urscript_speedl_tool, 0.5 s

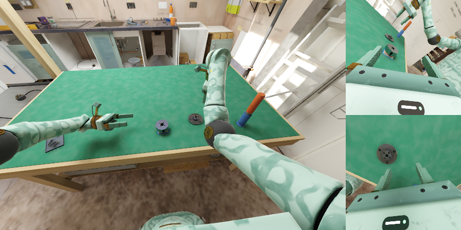R 185 395 490, 4 99 16, 49 -16 86, 64. L -222 437 364, 99 0 12, 10 -50 -86, 110. Base. Camera 554, 0 74 67, 100 0 0

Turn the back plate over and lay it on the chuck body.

speedl(in_tool([0.035, -0.105, 0.144, 0.27, -0.06, -0.19]), a=5) # right
rq_move(106) # right
speedl(in_tool([0.000, 0.000, 0.000, 0.00, 0.00, 0.00]), a=5) # left
rq_move(1) # left
set_base([0.000, 0.000, 0.000])
